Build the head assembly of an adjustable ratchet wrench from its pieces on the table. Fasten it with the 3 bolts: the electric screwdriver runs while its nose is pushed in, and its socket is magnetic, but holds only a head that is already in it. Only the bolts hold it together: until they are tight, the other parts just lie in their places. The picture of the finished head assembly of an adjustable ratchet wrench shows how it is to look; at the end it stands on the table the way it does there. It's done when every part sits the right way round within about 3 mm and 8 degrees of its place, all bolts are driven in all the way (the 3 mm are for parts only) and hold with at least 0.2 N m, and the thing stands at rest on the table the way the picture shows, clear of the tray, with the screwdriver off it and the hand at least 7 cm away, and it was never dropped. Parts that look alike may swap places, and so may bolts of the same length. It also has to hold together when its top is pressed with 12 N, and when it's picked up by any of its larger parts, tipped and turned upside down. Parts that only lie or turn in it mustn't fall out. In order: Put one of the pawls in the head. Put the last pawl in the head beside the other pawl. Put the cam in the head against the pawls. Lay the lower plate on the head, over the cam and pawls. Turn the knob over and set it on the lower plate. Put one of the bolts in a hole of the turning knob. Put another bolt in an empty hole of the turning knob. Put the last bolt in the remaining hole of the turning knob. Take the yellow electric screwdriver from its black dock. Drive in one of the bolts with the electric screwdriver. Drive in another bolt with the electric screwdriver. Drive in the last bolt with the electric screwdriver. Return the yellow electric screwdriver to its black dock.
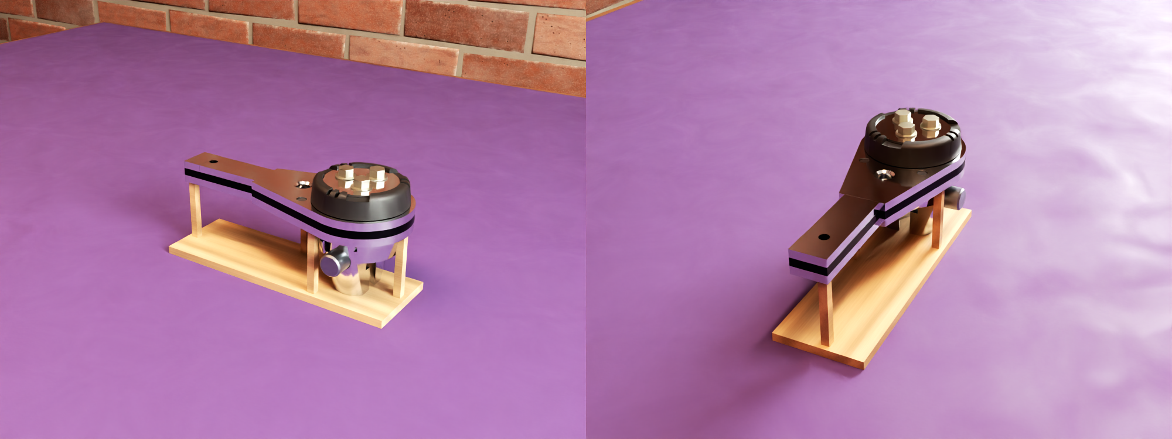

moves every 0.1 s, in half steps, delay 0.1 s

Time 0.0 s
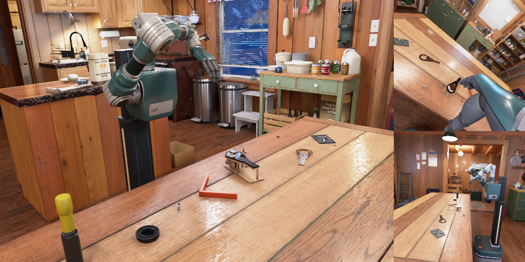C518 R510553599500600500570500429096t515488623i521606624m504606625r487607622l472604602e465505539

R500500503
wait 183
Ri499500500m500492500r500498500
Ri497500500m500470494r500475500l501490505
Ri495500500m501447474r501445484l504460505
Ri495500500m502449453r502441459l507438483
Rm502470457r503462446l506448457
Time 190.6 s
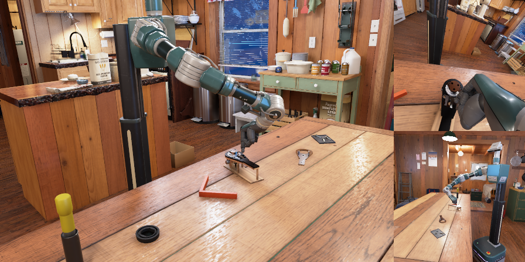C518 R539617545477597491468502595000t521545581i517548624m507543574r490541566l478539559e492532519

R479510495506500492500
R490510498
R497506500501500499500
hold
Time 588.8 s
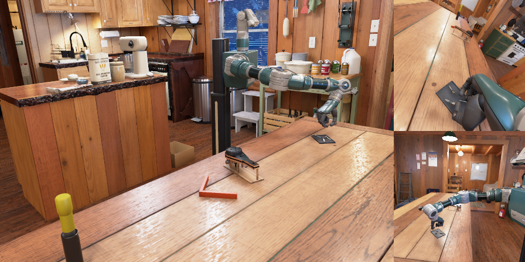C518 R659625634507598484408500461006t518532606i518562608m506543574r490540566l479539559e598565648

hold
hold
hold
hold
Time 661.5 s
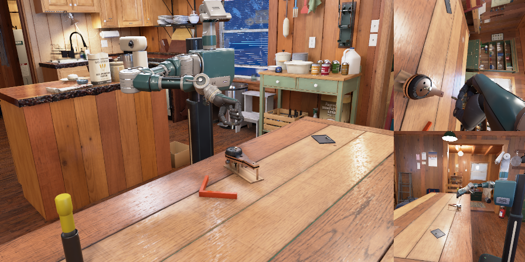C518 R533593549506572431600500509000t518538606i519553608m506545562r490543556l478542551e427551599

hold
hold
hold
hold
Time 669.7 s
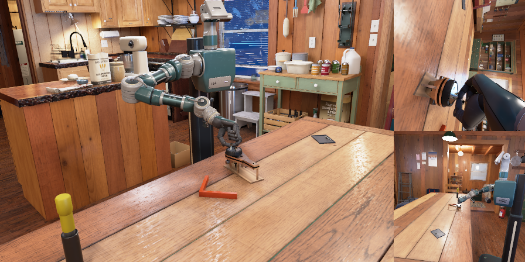C518 R531616551506565425600500508000t518538606i519553608m506545562r490543556l478542551e426562602

R501502504484500498500
R501500507476500498500
R501500510472500499500
R501502510470500498500
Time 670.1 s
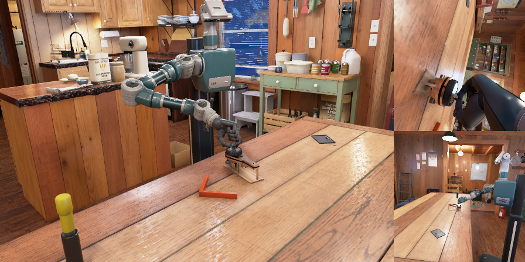C518 R531616552507553416600500508000t518537607i519553607m506545562r490543556l478542551e426566604

R501502510469500496500t501505498
R501502510469500496500e498524510
R501502507473500498500
R503504506479500498500i501495497
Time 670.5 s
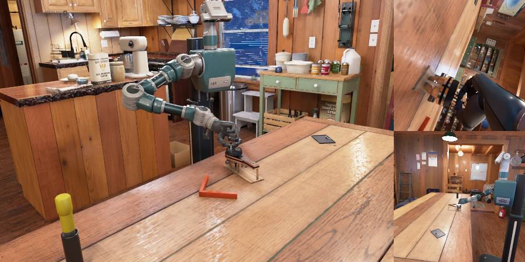C518 R531615553508534406600500508000t518537607i519552607m506545562r490543556l478542551e426572606

R501506504486500500500t501505497
R500506506492500500500
R500506503494500500500t500505497
R500506503
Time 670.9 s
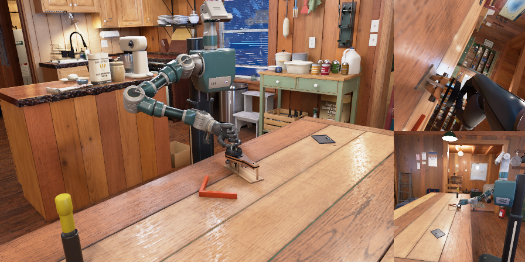C518 R531617554508527404600500508000t518538606i520550606m506545562r490543556l478542551e426574606

R501502504497500500500t500504498i500498500m500500501
Rm500500502r500500501l500500501
Rm500499503r500500502
Rl500499502
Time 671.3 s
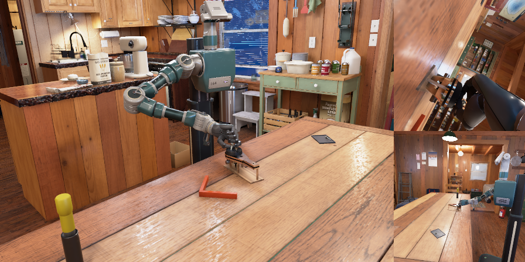C518 R531617554508526404600500508000t518539606i520550606m506545564r490542557l478542552e426575607

Rr500499502
Rm500500501
hold
Rt500503499i500499500m500500502r500500501l501500501
Rt500500499i499504501m500500502r500500502l500500502
Rt500497500i499508501m500500507r500499507l500500503
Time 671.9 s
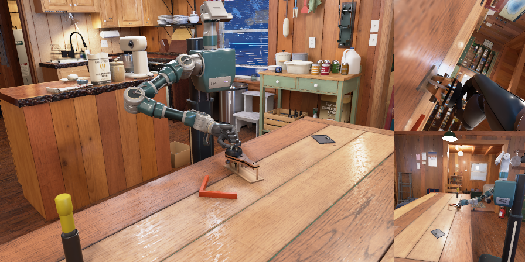C518 R531617554508526404600500508000t517539606i519550607m506544566r490542559l478541554e426575607

Rt500496500i499508501r500499506l500500503
Rm500500505r500499505
Rl500500502
Rm500500502
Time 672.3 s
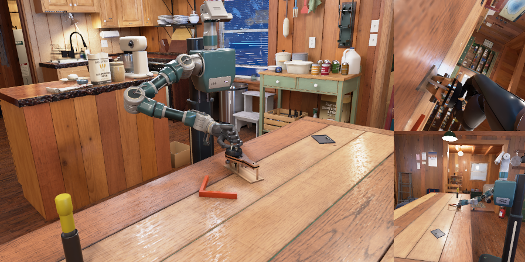C518 R531617554508526404600500508002t517535606i518559608m507544573r490540566l478540558e426575607

Rt500499500i500501500l501499502
Rt500495501i499505500
R501498501l500499501
R501496504t500496500l500499501
R501496510
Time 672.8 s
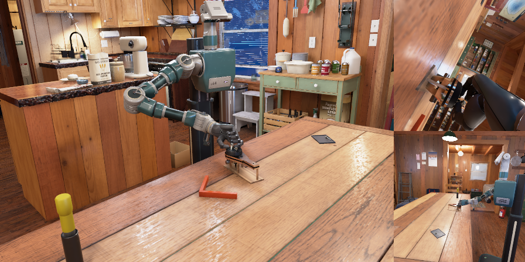C518 R531617554508526404600500508009t517530607i518564608m507544575r490540566l478539559e426575607

R500492514504500502500
R498490516511500500500
R500484511523500501500
R503482506534500504500
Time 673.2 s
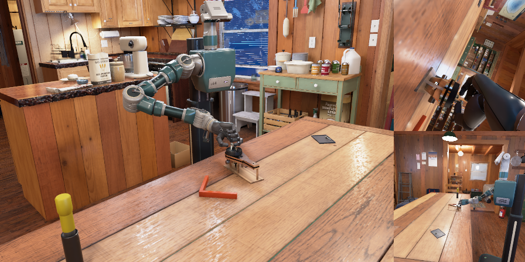C518 R530615556508534406600499508009t517530606i518564608m507544575r490540566l479539560e425572606

R503480500541500505500
R501482499545500504500
R501482499547500503500
R500484497545500504500
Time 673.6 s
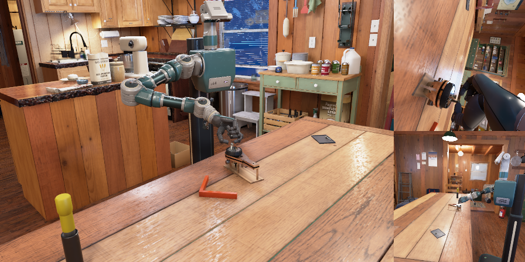C518 R531613556506562422600500508009t517530606i518564608m507544575r490540566l479539560e425563603

R501488499537500504500
R501490501525500501500
R500496503514500500500
R500498503
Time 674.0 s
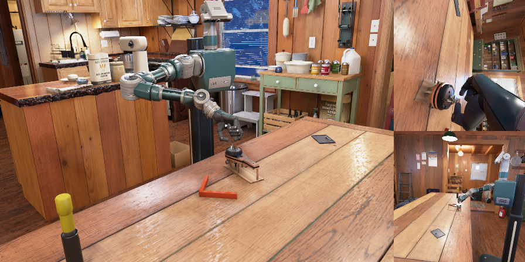C518 R531611556506576435600500508009t517530606i518564608m507544575r490540566l479539560e426558602

hold
hold
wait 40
R501494501
R501488501501500501500
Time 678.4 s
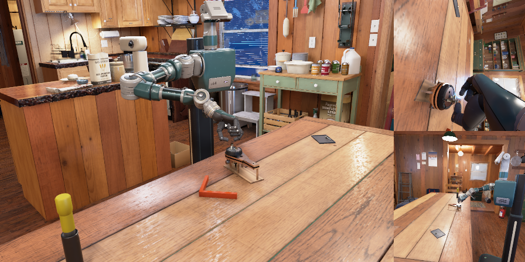C518 R531611556506577436600500508009t517530606i518564608m507544575r490540566l479539560e426558601

R499482499507500502500
R499480496517500500500
R497478489530502502500
R496480484541500505500
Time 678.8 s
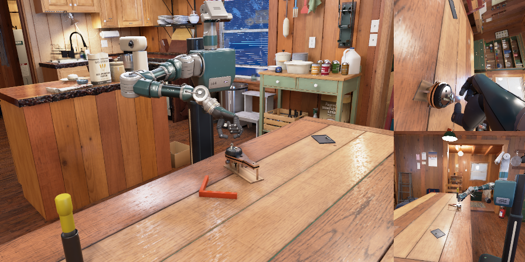C518 R530607555504584446600500507009t517530606i518564608m507544575r490540566l479539560e427555600

R496482482549500506500
R495488480554500504500
R498490483552500503500e536492474
R499492487547500503500
